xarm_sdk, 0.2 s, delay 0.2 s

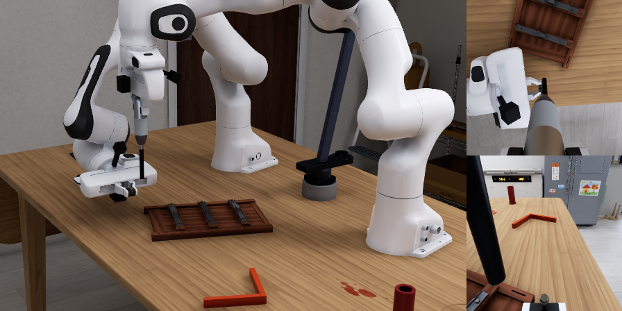R 581 -56 109, 0 99 -17, 100 0 0, 2. L 552 -45 326, -2 0 -100, 8 100 0, 32. Camera 1359 1529 774, -54 -78 -31, -83 56 2
right.set_servo_cartesian([581.3, -56.1, 109.4, -179.7, -80.4, 89.9])
right.set_gripper_position(19)
left.set_servo_cartesian([551.9, -45.0, 325.9, -179.9, -0.9, 175.6])
left.set_gripper_position(342)

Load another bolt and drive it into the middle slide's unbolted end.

right.set_servo_cartesian([580.1, -54.0, 109.0, -179.8, -80.4, 90.0])
right.set_gripper_position(0)
left.set_servo_cartesian([579.4, -45.2, 329.0, -179.5, -0.9, 179.7])
left.set_gripper_position(0)
